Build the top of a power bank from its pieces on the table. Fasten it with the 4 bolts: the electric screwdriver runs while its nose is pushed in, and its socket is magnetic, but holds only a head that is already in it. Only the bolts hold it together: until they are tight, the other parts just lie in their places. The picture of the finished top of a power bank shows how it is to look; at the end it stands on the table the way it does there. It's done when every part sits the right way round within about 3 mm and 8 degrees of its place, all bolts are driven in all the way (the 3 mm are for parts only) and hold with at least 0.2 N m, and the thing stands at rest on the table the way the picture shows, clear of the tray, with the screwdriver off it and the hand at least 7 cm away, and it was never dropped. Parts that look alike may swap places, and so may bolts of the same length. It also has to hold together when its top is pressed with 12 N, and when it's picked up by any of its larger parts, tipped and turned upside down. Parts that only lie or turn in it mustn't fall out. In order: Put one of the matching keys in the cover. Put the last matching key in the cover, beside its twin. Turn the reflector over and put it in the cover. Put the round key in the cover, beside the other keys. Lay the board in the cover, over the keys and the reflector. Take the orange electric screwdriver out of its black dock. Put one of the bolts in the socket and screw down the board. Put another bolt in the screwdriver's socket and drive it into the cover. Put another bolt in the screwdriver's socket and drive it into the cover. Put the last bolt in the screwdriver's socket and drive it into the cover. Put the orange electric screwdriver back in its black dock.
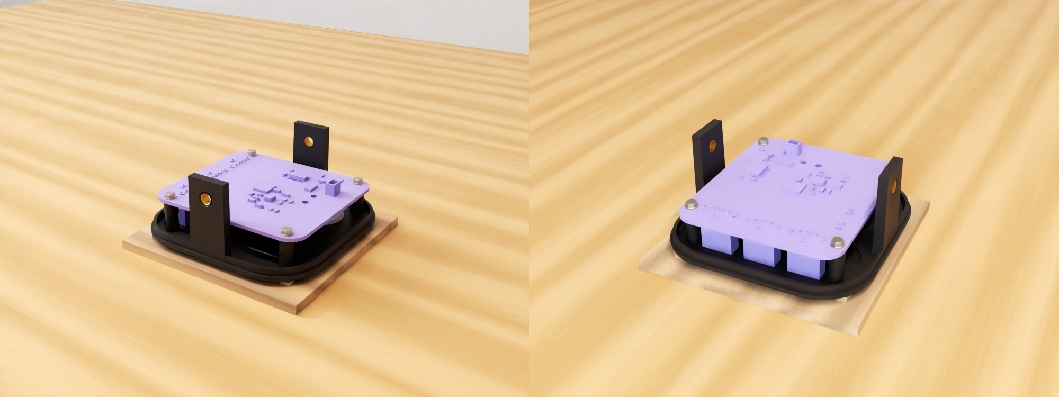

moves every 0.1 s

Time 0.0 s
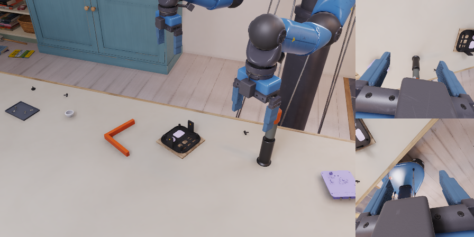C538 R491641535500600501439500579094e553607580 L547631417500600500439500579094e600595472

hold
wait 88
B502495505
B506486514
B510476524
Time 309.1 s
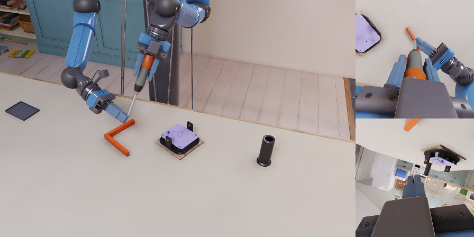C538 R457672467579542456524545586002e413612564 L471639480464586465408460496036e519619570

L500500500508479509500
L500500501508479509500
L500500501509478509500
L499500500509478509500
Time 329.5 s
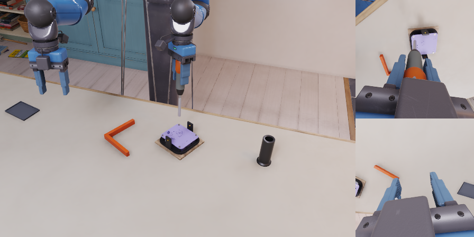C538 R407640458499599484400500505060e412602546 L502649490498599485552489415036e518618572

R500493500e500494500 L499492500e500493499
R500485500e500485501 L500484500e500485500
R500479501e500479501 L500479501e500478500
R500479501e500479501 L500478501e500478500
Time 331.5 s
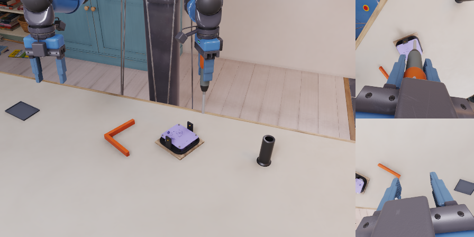C538 R407630458499599483400500505060e412592546 L524638477500599490522490403036e518609558

L543496475503522496500
L543496475503524497500
L543496474503526498500
L543496474502527498500
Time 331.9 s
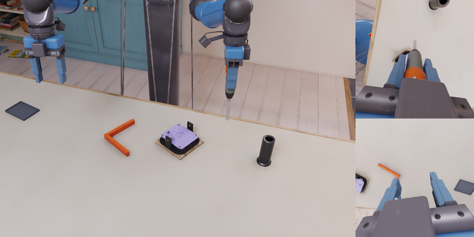C538 R407630458499599483400500505060e412592546 L543638466501600495486495401036e523606542

L542496473502528499500
L542496473503529499500
L541496473502529499500
L538496475502528500500
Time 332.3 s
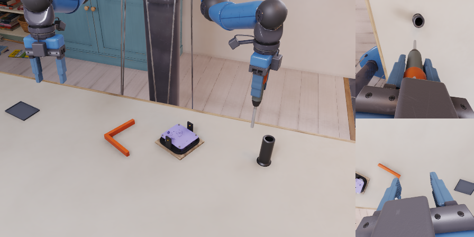C538 R407630458499599483400500505060e412592546 L561637454500600498446499416036e532599527

L532496479502524500500
L523496485501517500500
L513496492500510500500
hold
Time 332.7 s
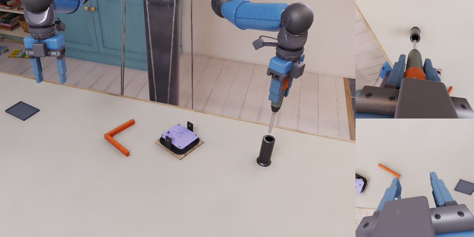C538 R407630458499599484400500505060e412592546 L572636447499600501425500434036e539592518

L500498500
hold
hold
hold
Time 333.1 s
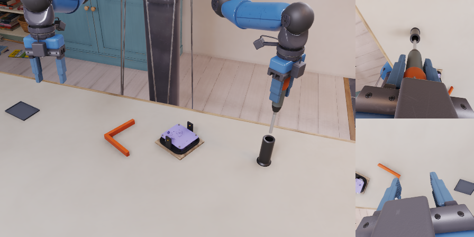C538 R407630458499599484400500505060e412592546 L572636447500600500425500434036e539592518

L500498500500501500500
L500500500
L500502501
L499506501
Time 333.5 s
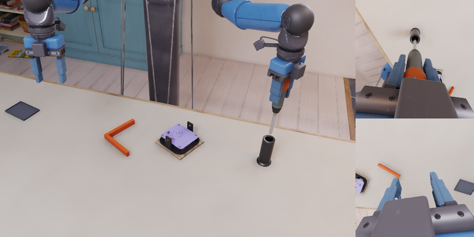C538 R407630458499599484400500505060e412592546 L572637447500600500424500435036e539592518

L499511500
L499517500
L499521500
L499526501
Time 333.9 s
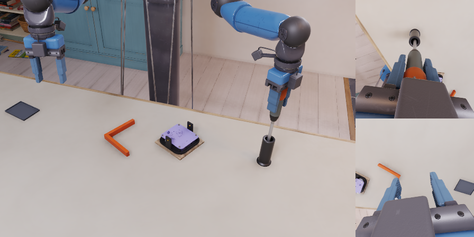C538 R407630458499599484400500505060e412592546 L572646446500600500424500435036e539593519

L500529501
L500530501
L500529501
L500525501
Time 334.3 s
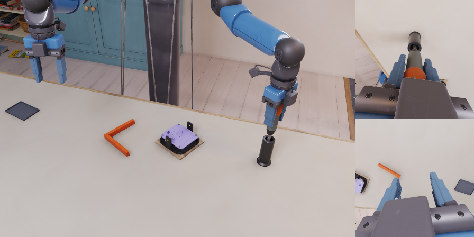C538 R407630458499599484400500505060e412592546 L572660447500600501424500435036e539593519

L500520501
L500514501
L500508500
L500504500
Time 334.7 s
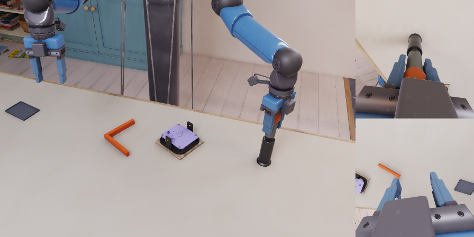C538 R407630458499599484400500505060e412592546 L572666447500600500424500435036e539592518

L500502500
hold
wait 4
L500500500500500500525
hold
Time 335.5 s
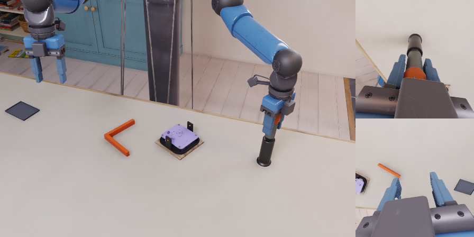C538 R407630458499599483400500505060e412592546 L572666447500600501424500435036e539592518

hold
hold
hold
R500500500
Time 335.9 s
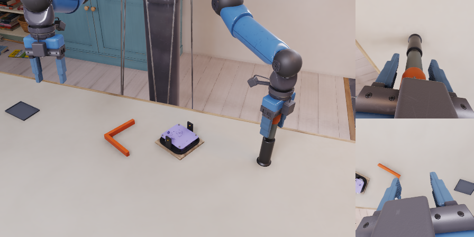C538 R407630458499599484400500505060e412592546 L572666446500600501424500435061e539592518

hold
L499493501
L499485501
L500473500
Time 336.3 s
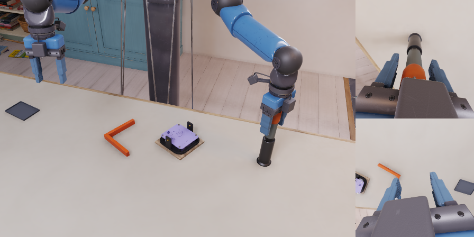C538 R407630458499599484400500505060e412592546 L572663447500600500424500435061e539593518

L500463500
L500458500
L500459500
L501467500
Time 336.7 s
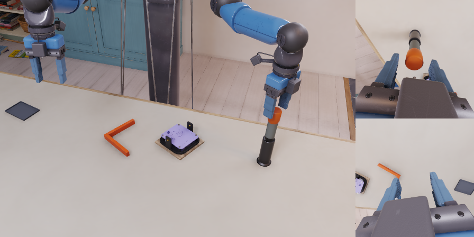C538 R407630458499599484400500505060e412592546 L572646447500600500424500435061e539593519

L500478500
L500489500
hold
hold
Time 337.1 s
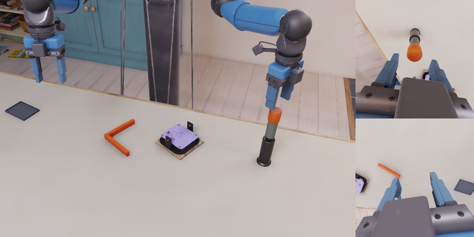C538 R407630458499599484400500505060e412592546 L572640447500600500424500435061e539593518

hold
hold
hold
hold
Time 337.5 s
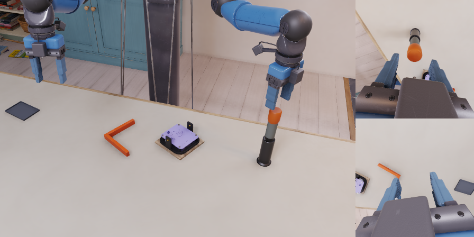C538 R407630458499599483400500505060e412592546 L572640447500600501424500435061e539593518

hold
hold
hold
hold
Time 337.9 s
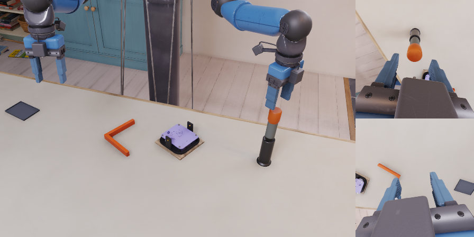C538 R407630458499599484400500505060e412592546 L572640447500600501424500435061e539593518

done
